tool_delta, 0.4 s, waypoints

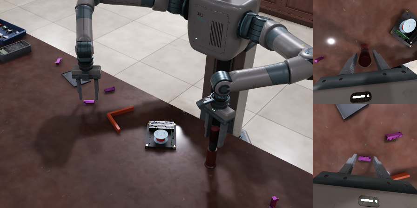R -298 1185 1648, 0 100 0, 100 0 1, 65. L 247 1077 1234, -1 100 0, -60 0 80, 61. Base. Camera 1217, 1 60 80, 100 -2 0

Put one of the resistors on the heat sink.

R499499515499499499500 L500499470501500500500 B500500500
